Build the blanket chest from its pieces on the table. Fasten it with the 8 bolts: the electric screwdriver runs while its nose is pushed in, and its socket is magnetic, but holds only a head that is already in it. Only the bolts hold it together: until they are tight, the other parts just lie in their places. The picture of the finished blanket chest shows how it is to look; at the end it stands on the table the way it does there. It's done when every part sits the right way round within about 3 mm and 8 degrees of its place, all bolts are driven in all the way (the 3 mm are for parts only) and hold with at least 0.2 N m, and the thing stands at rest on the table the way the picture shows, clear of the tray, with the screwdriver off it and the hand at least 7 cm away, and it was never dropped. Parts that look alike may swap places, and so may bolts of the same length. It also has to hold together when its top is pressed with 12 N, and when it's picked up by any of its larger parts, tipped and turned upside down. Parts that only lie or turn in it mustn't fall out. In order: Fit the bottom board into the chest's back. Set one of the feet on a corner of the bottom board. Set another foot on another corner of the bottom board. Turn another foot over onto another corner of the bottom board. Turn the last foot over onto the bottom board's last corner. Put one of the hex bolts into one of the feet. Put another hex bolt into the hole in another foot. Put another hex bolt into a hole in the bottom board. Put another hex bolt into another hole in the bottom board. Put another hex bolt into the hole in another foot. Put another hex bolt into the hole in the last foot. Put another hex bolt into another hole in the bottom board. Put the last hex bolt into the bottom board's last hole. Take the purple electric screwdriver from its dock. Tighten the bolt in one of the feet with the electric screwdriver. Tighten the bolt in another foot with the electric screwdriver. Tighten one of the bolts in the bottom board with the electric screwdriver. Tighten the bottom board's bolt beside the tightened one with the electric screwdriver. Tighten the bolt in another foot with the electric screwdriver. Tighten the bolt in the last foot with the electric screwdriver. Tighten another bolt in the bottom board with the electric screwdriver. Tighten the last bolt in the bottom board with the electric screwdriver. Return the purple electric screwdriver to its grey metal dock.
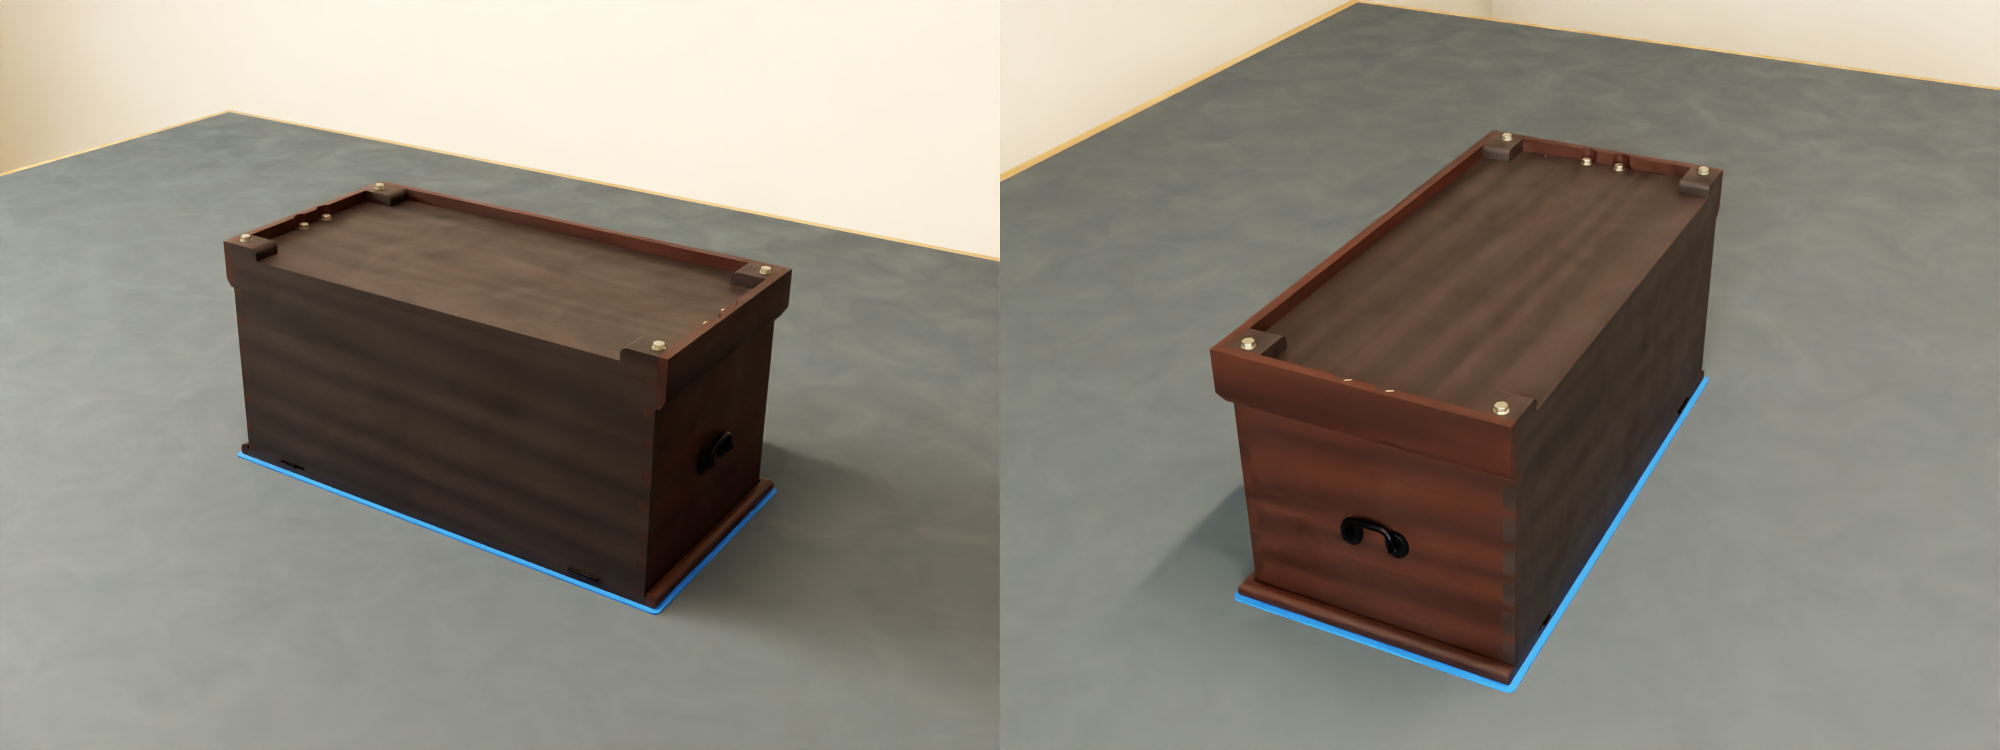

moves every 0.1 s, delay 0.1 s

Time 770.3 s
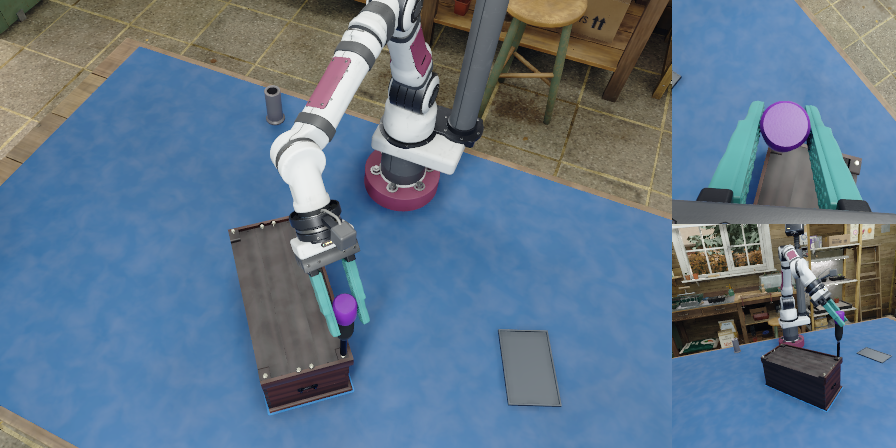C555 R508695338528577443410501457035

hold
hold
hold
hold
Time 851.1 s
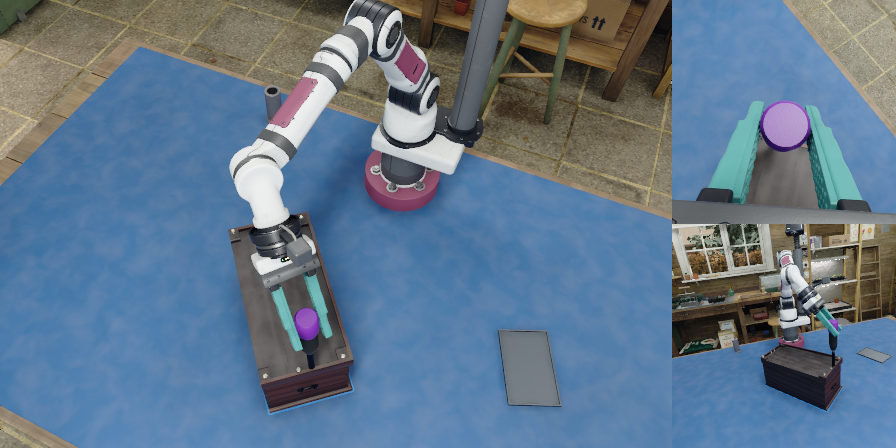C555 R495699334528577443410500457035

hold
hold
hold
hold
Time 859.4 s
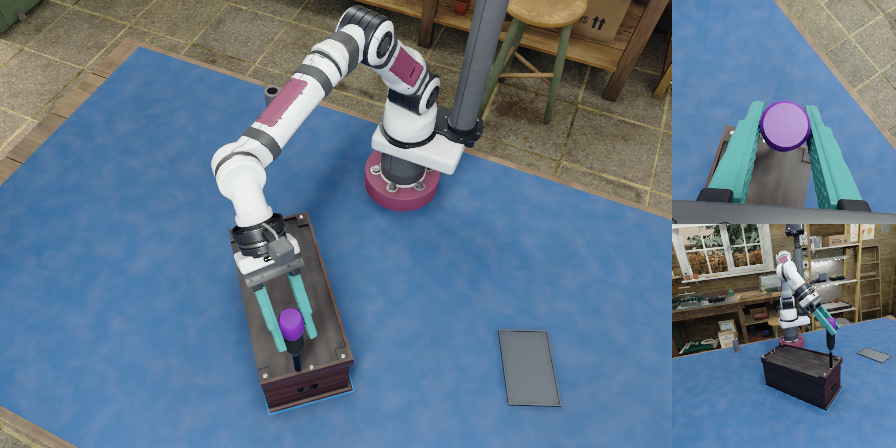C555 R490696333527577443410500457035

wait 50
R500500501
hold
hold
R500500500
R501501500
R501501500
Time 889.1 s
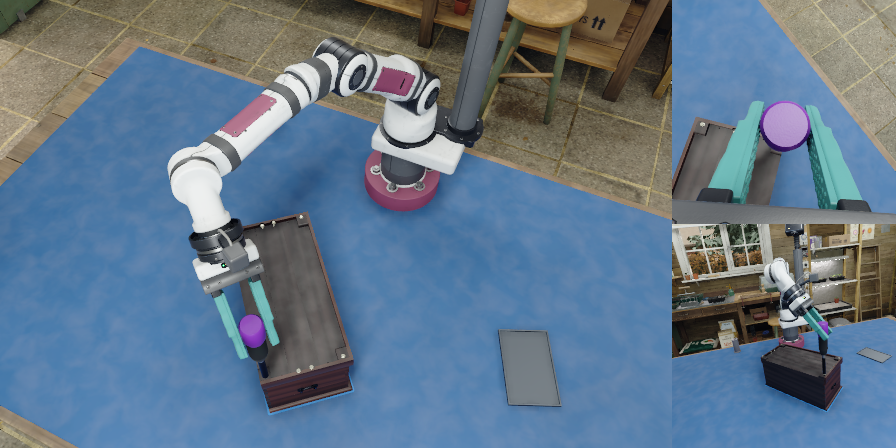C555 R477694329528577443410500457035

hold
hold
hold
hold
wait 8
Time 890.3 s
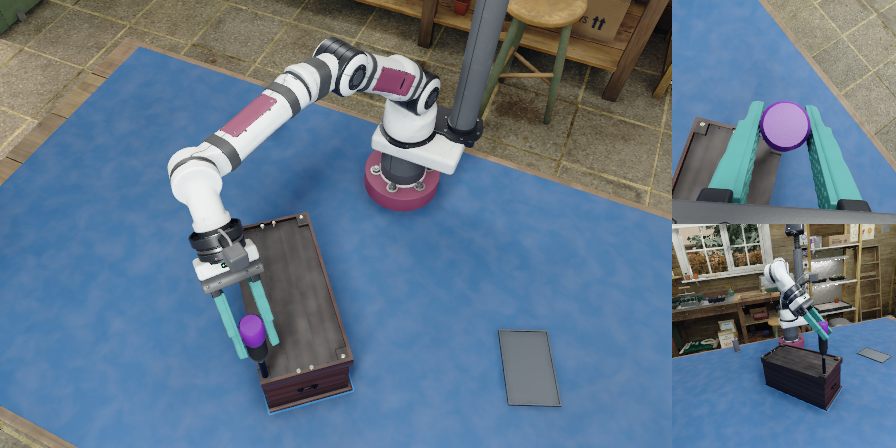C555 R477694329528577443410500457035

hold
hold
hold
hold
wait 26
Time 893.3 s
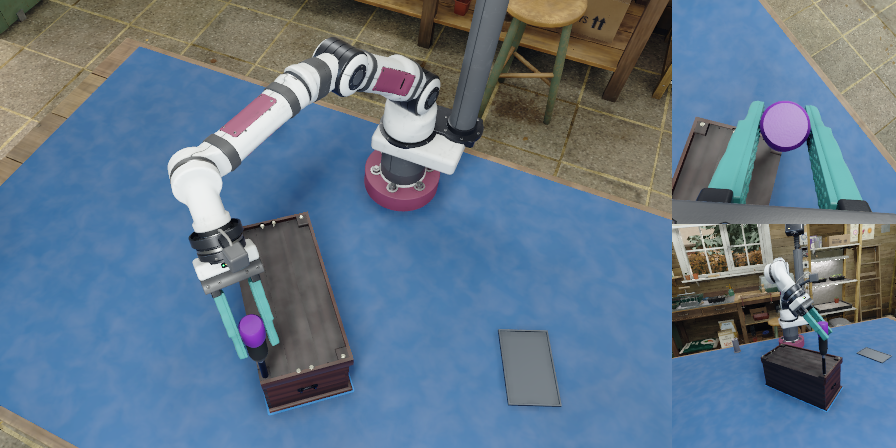C555 R476694329528577443410500457035

hold
hold
hold
hold
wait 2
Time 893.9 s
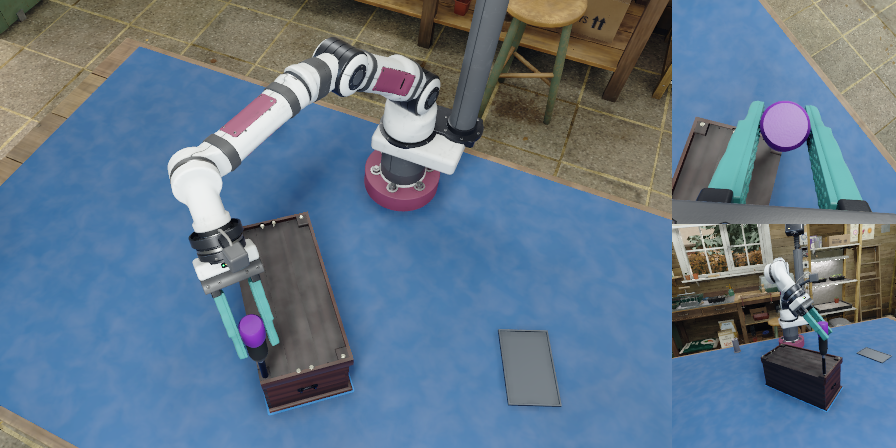C555 R476694329528577443410500457035

R500499501
R500498501
hold
R501499499
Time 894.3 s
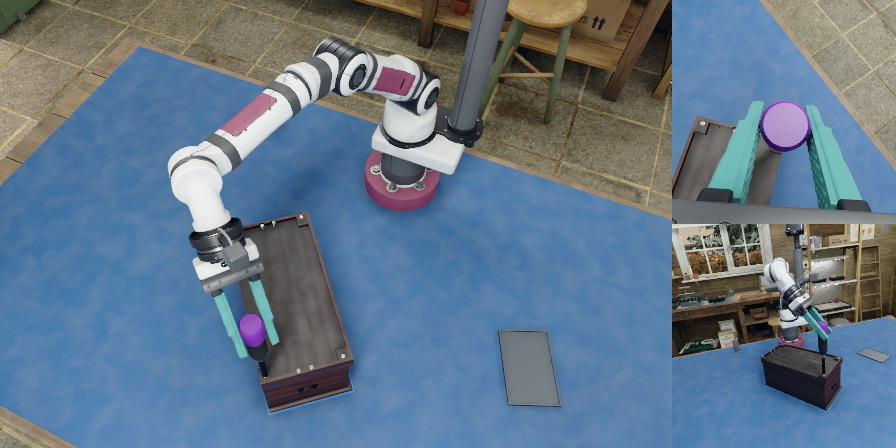C555 R476694330527577443410500457035

hold
R500501500
hold
R499501501
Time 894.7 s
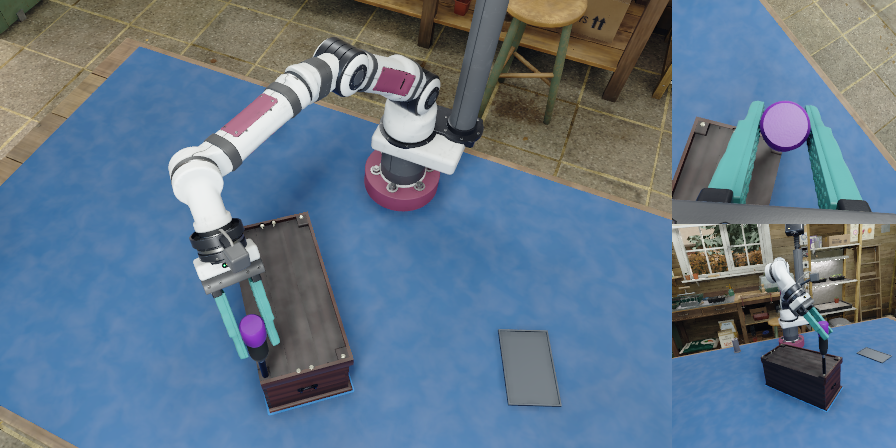C555 R477694329527577443410500457035

hold
R499500500
R499500500
hold
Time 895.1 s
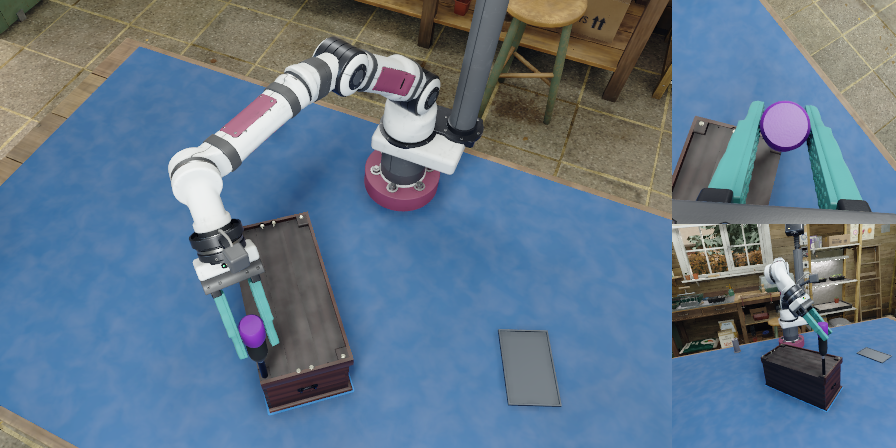C555 R476695329527577443410500457035

hold
hold
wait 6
R500501500
R500503500
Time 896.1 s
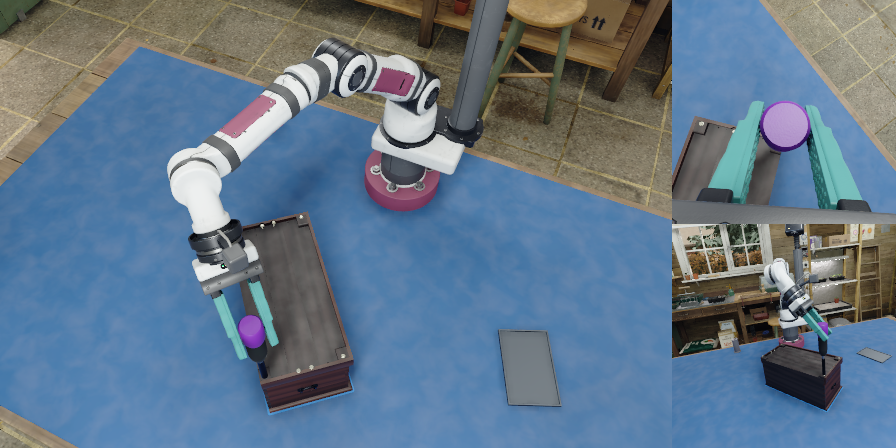C555 R476695329528577443410500457035

R500504500
R500505500
hold
hold
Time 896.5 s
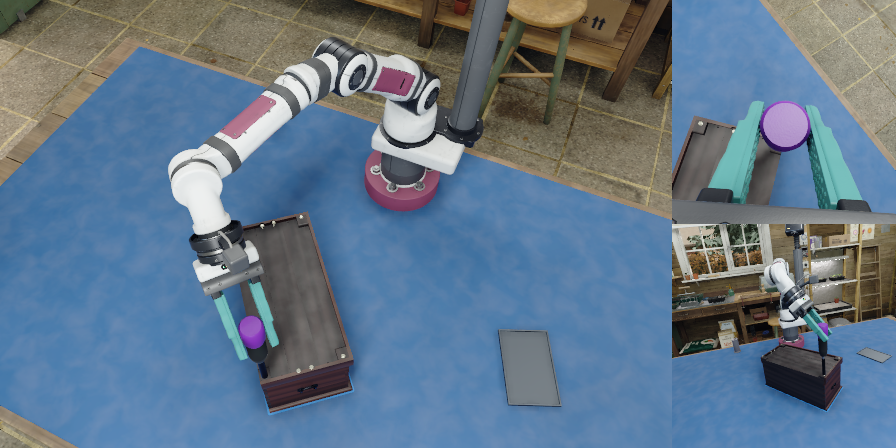C555 R476696330527577443410500457035

hold
hold
hold
hold
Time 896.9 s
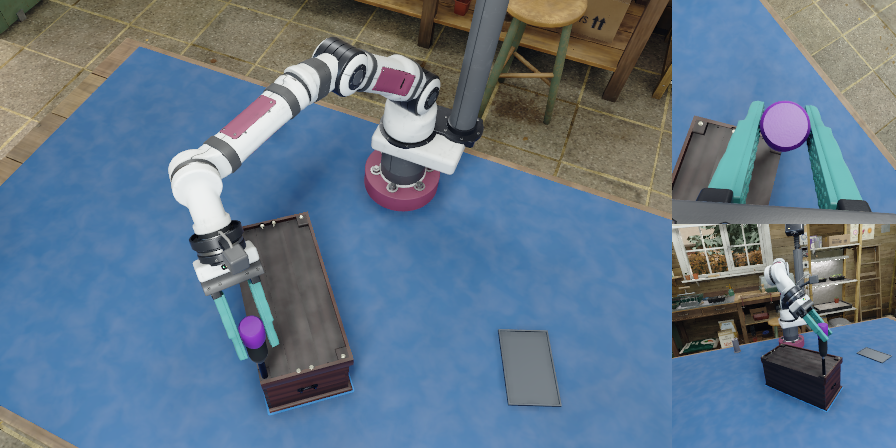C555 R476696329527577443410500457035

hold
R500504500
hold
hold
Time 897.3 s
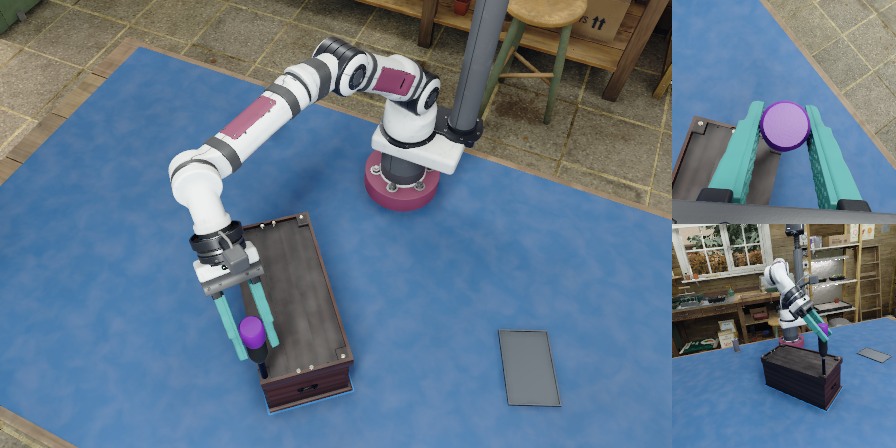C555 R476696330527577443410500457035

R499504500
hold
R500504500
hold
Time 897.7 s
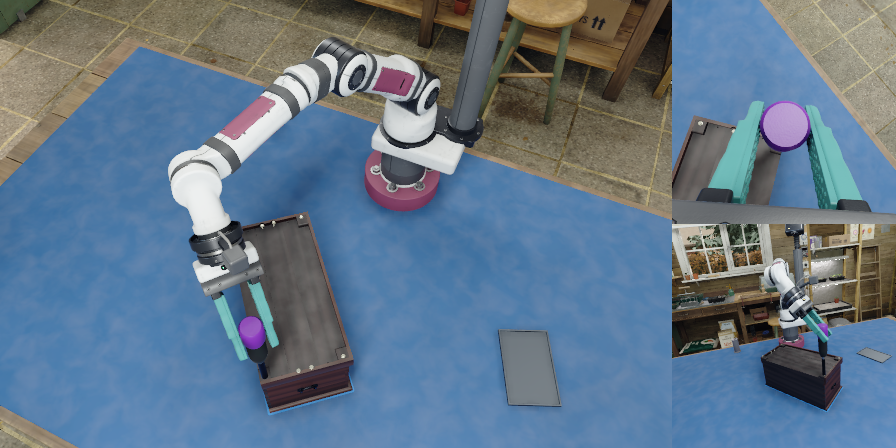C555 R476696330528577443410500457035

hold
hold
R499504500
hold
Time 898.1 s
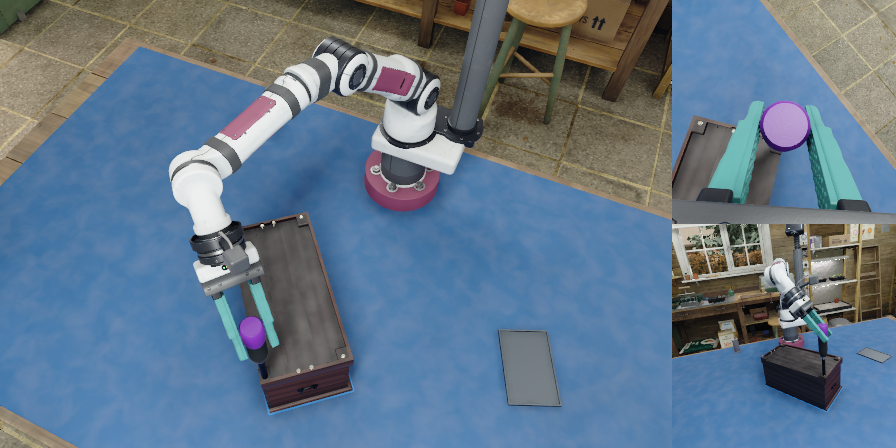C555 R476696330528577443410500457035

hold
hold
R500504499
hold
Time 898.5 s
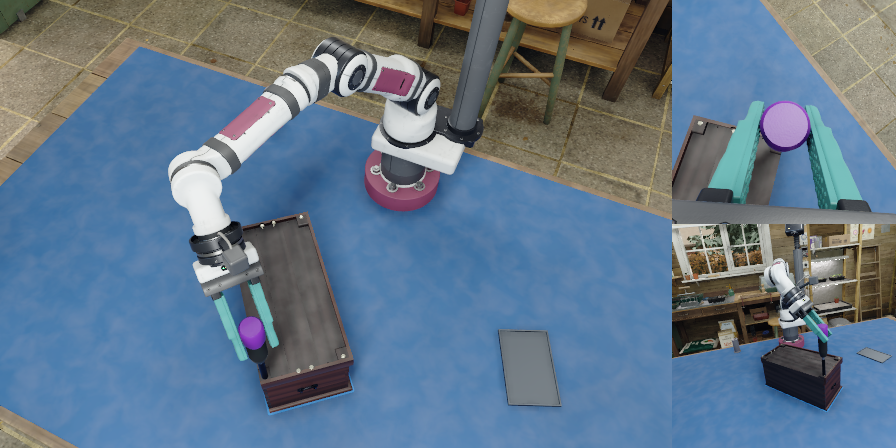C555 R476696329528577443410500457035

hold
hold
R500504500
hold
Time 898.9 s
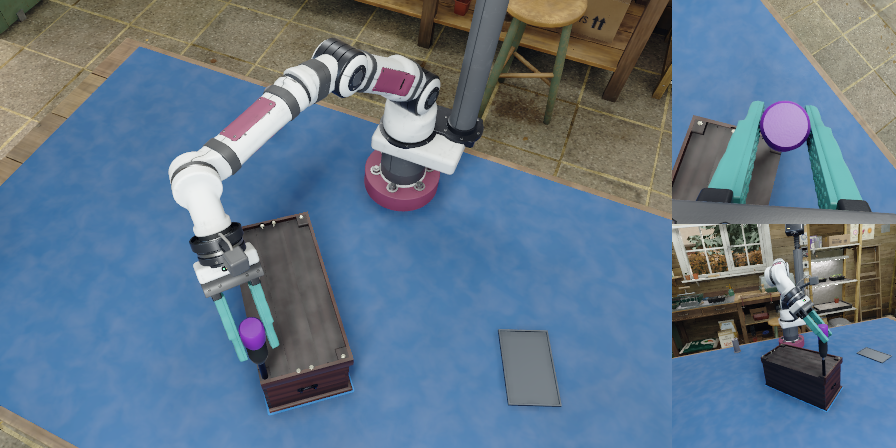C555 R476696329528577443410500457035

hold
hold
hold
hold
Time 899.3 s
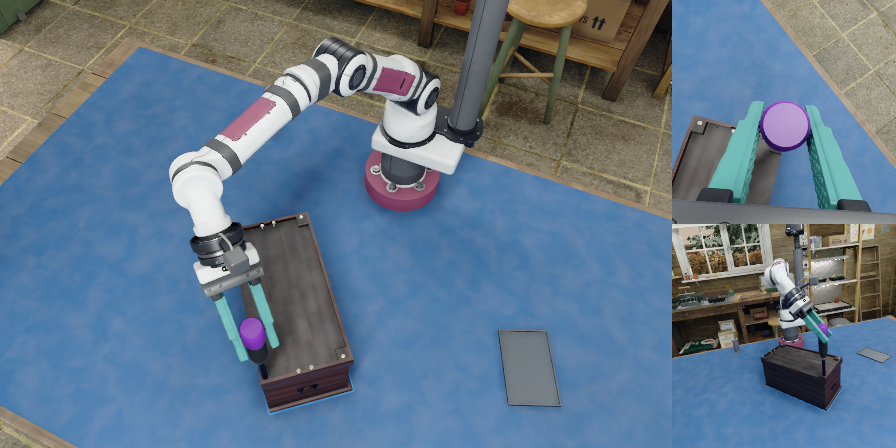C555 R476697329527577443410500457035

hold
hold
hold
hold
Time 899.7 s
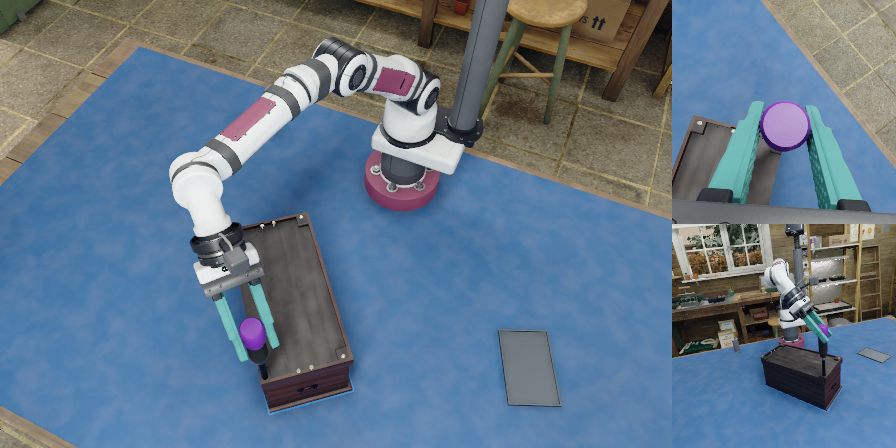C555 R476697329527577443410500457035

R499503500
R499504500
hold
hold
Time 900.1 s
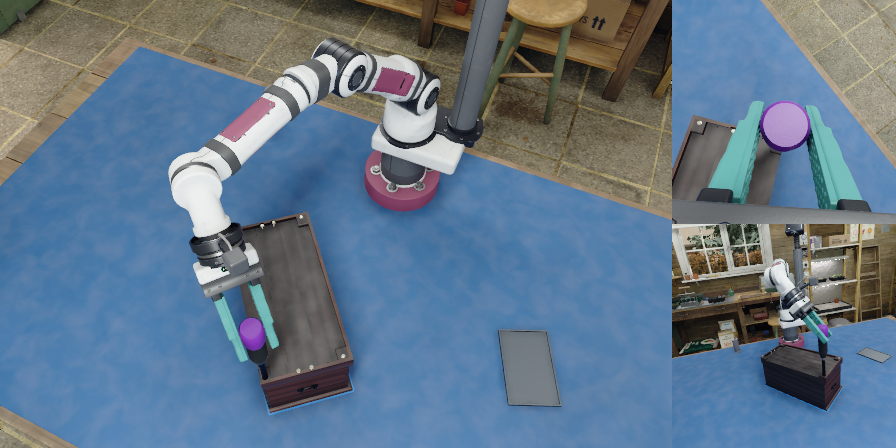C555 R476697329528577443410500457034

hold
hold
hold
hold
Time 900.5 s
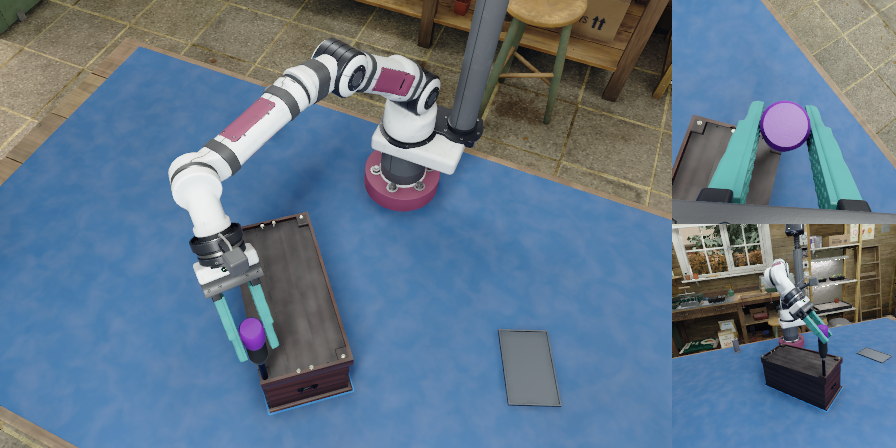C555 R476697329528577443410500457035

hold
hold
hold
hold
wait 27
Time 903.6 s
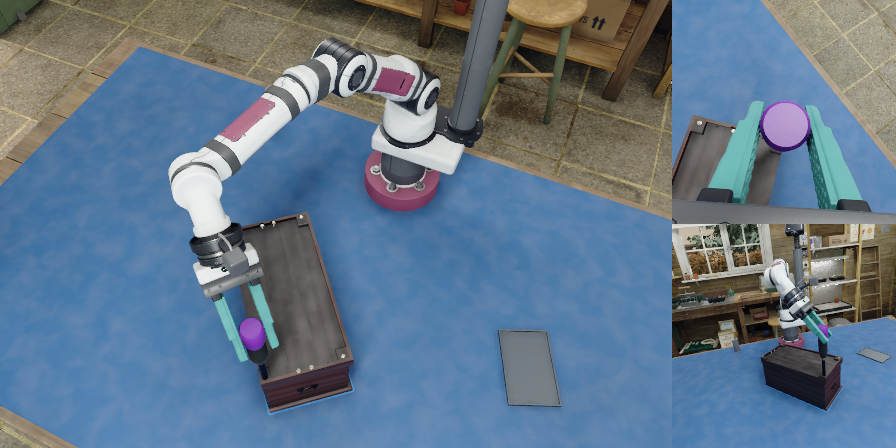C555 R476697329528577443410500457035

hold
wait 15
R500495500
R499484501
R496476511
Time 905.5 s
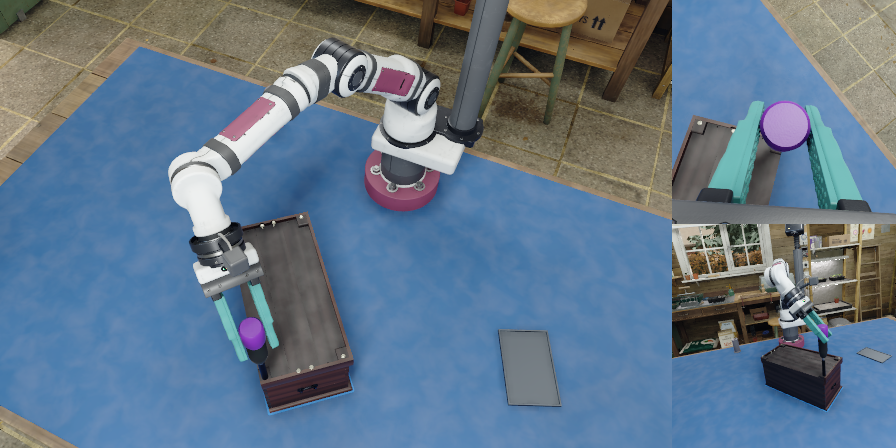C555 R476695329528577443410500457035

R493475523
R490480536
R488486545
R487490550
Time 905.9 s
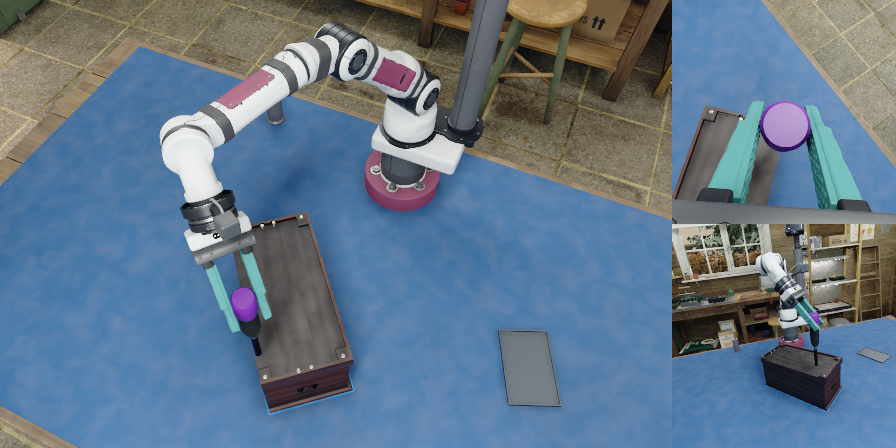C555 R473686341527577442410500457035

R487492551
R487495551
R487498550
R486500549
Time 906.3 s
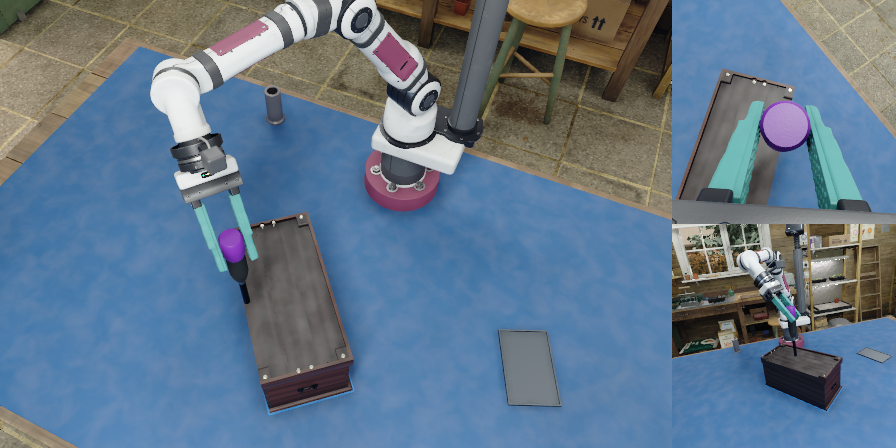C555 R467683362527577442409499457035

R486502549
R488504548
R489506546
R490507541
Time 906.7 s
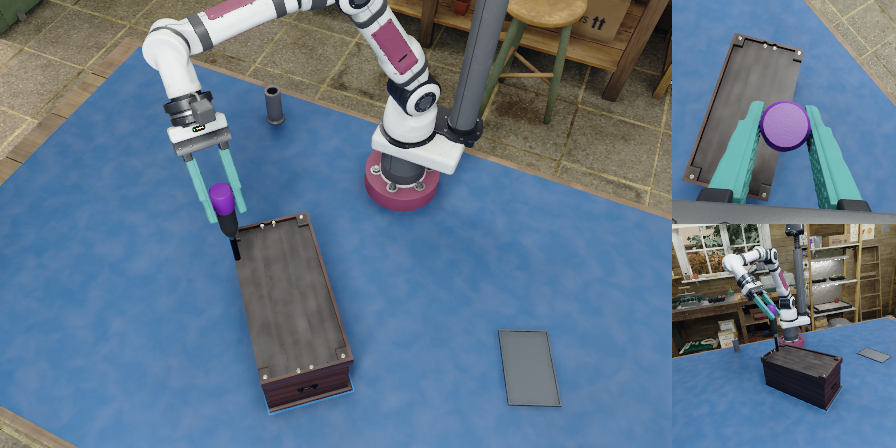C555 R462684380527577442410500457035

R492509536
R494511529
R495513522
R497512514501500500500
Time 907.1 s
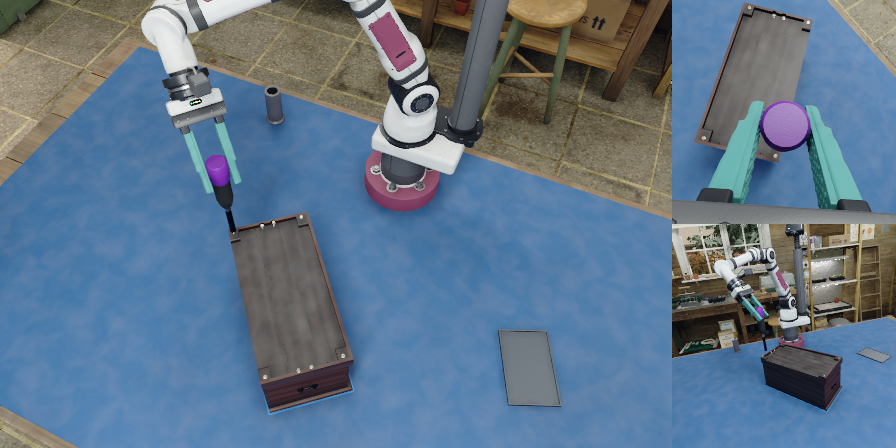C555 R458689397527577442410500457035

R498510506
R499506502
R500502501
hold
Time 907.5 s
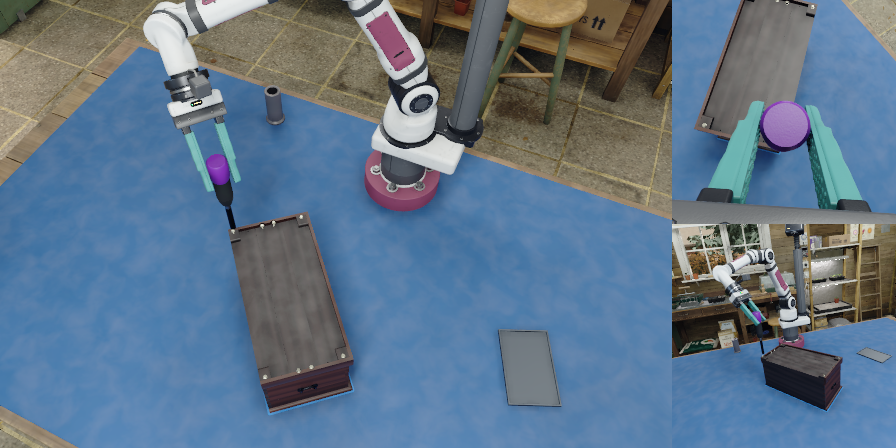C555 R457692399527577443410500457035

hold
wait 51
R499501499
R498502499
R498502499
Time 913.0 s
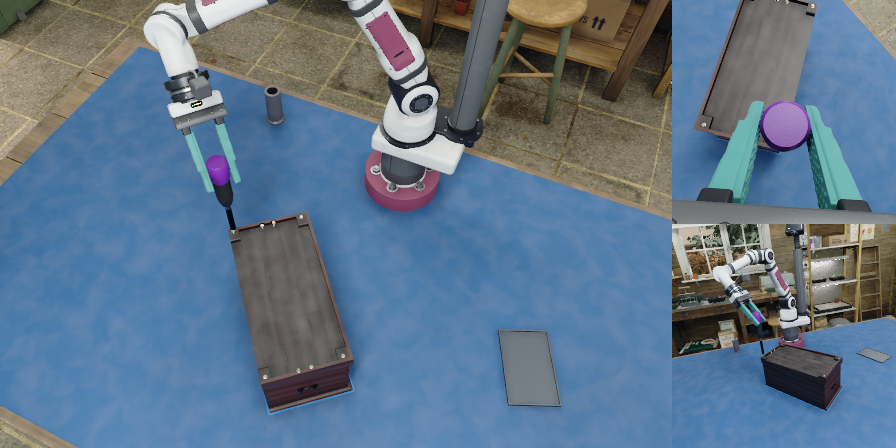C555 R457693399527577443410500457035

R499501500
R500501500
hold
hold
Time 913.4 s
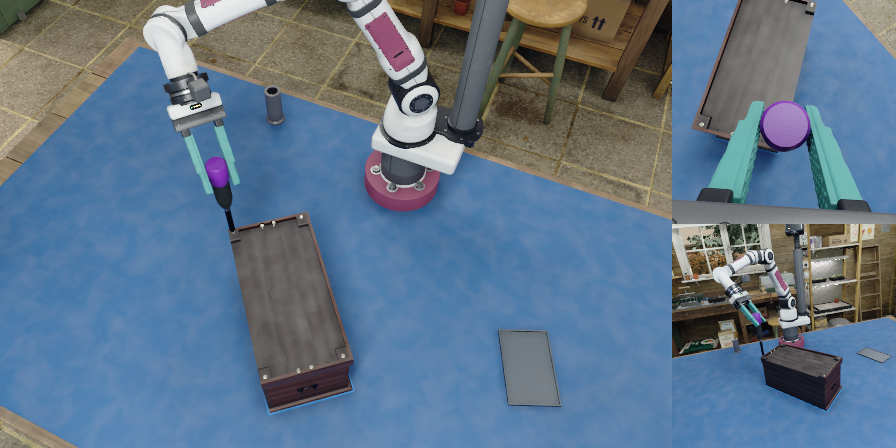C555 R456694399527577443410500457035

R500500500
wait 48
R500500501
hold
R500500501
hold
R500501500
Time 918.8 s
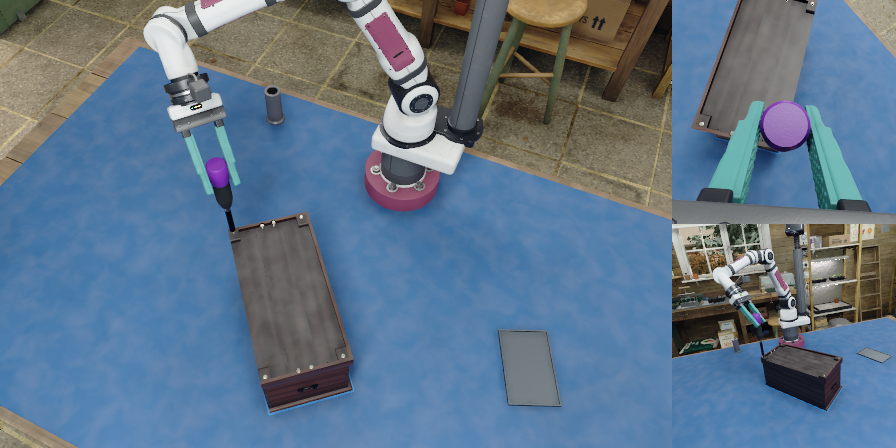C555 R456694399527577443410500457035

hold
hold
R500501500
hold
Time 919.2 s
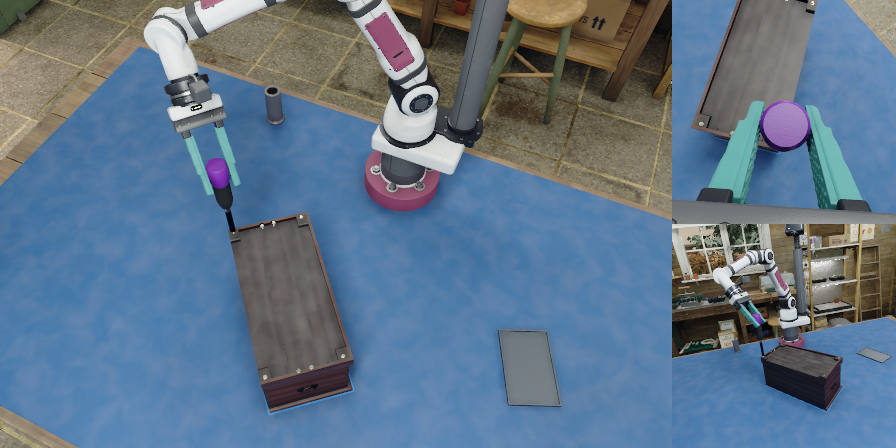C555 R456694399527577443410500457035

R500502501
hold
hold
hold
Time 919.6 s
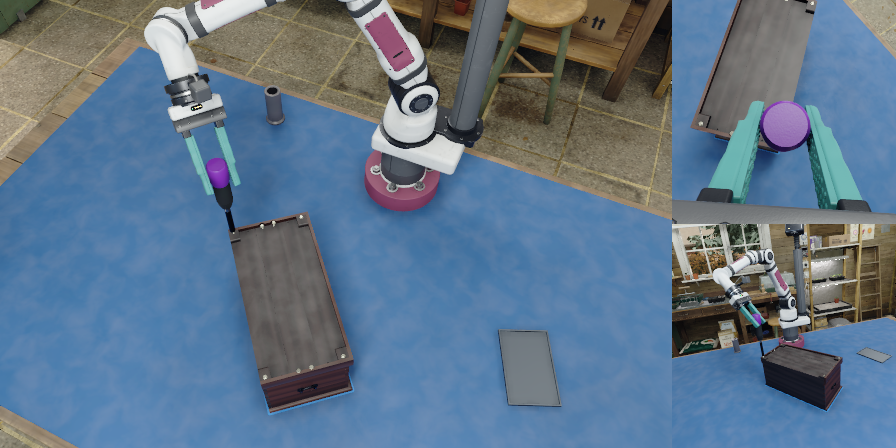C555 R456694399527577442410500457035

hold
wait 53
R500502500
R500503500
R500504500
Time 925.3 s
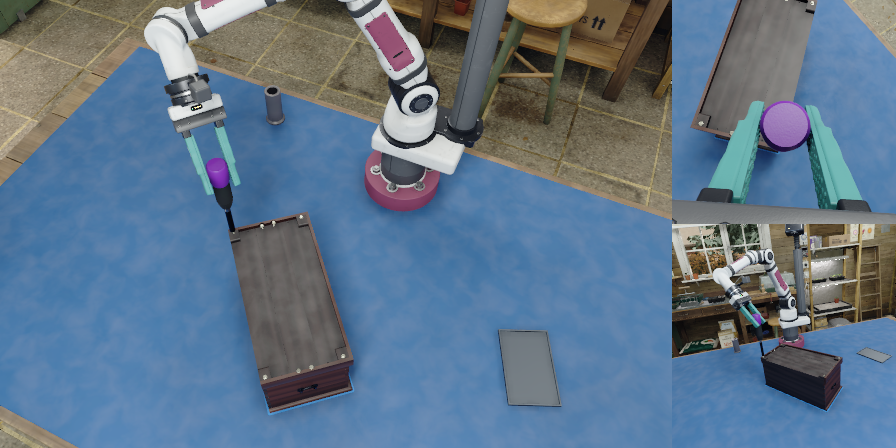C555 R456695399527577442410500457035

R500505500
R500506500
hold
hold
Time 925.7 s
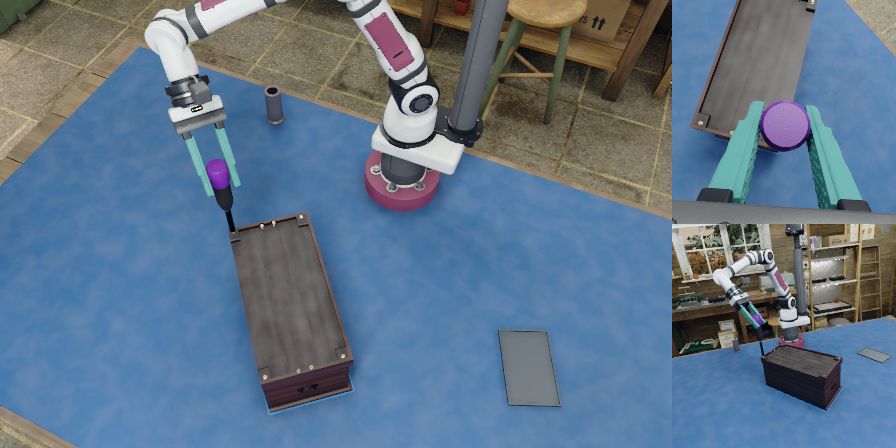C555 R456696399527577442410500457035

R500503500
hold
hold
R500503500
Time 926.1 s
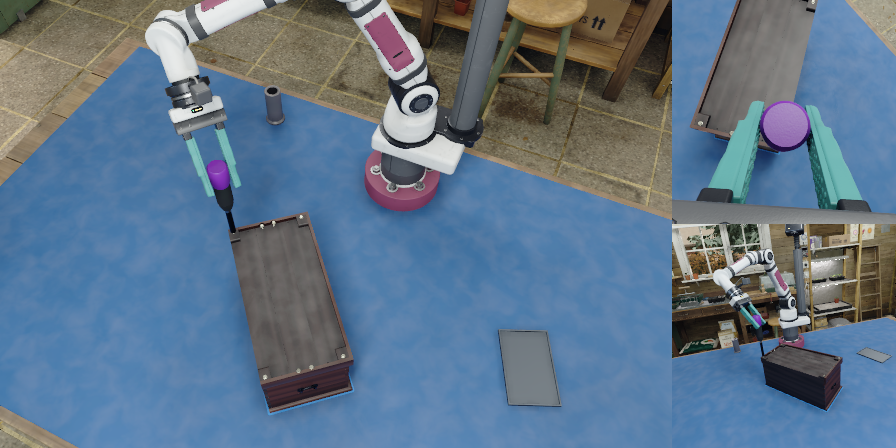C555 R456696399527577442410500457035

hold
hold
R500503500
hold
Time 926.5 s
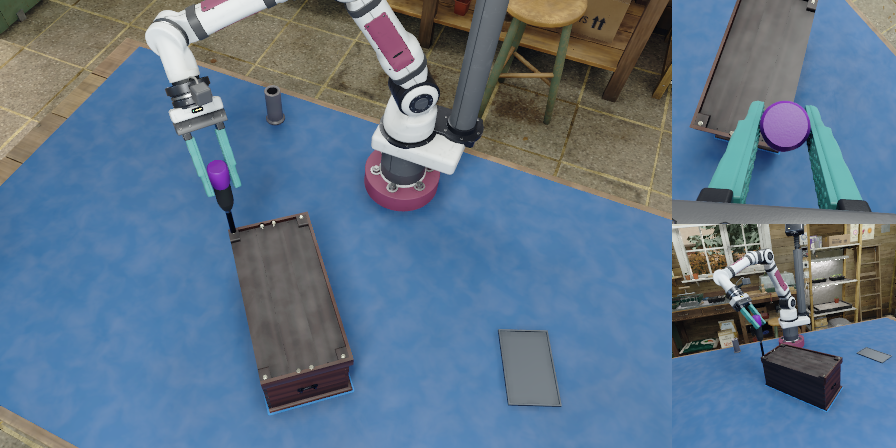C555 R456696399527577442410500457035

hold
hold
hold
R500503500
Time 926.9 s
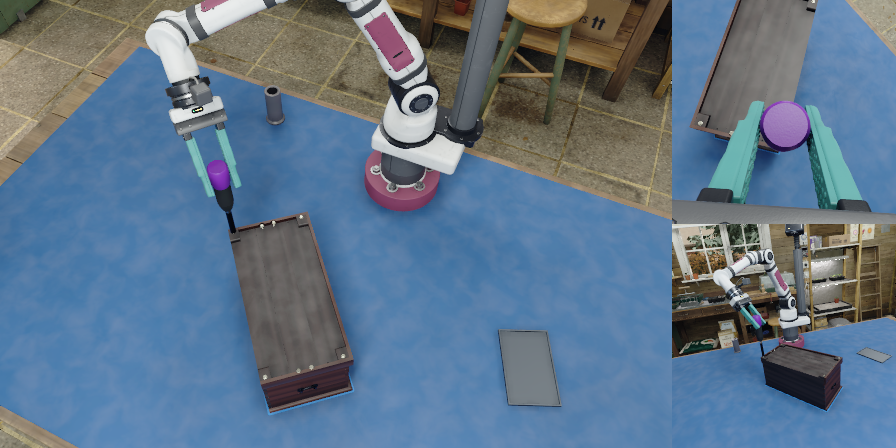C555 R457696399527577442410500457035

hold
hold
R500503501
hold
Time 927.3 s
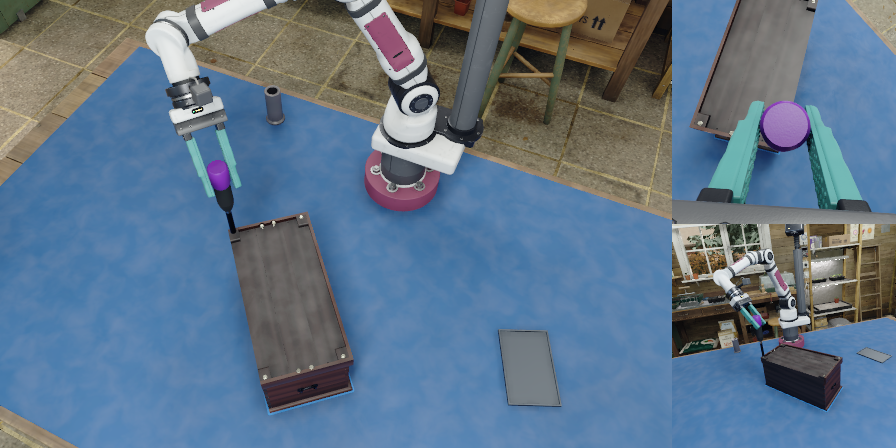C555 R457696399527577442410500457035

R500504500
hold
hold
hold
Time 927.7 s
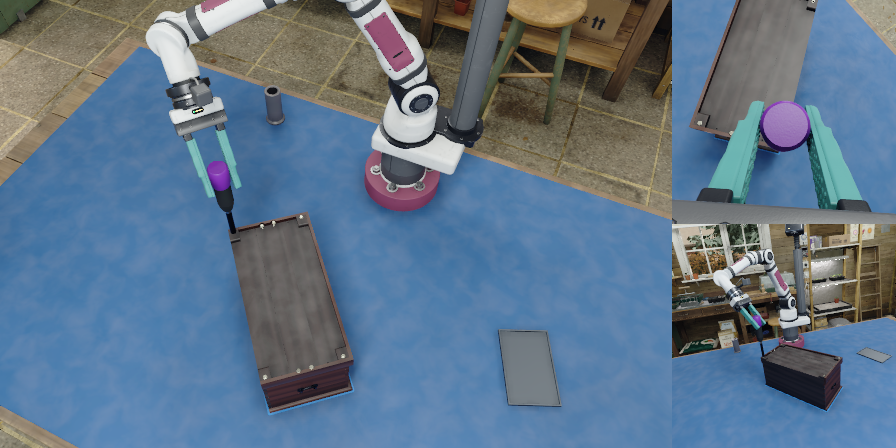C555 R457696399527577442410500457035

R500504500
hold
hold
hold
